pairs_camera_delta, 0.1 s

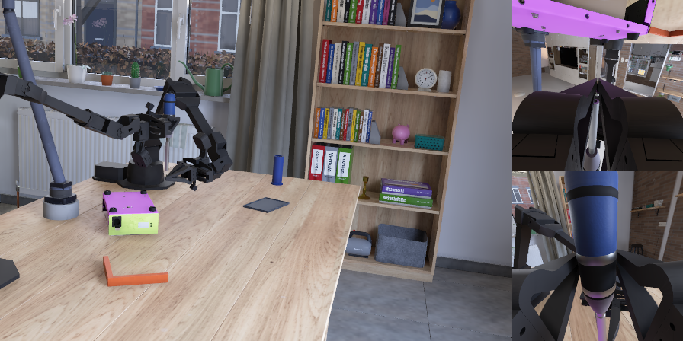R -238 -145 1643, 61 -21 76, 79 19 -58, 34. L -252 19 1672, -75 18 -64, 66 22 -72, 2. Camera 1298, 7 -97 -22

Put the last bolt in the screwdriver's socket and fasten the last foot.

R: position x=+0 y=+3 z=+0 grip=-4 | L: position x=+0 y=+0 z=+0 grip=-2
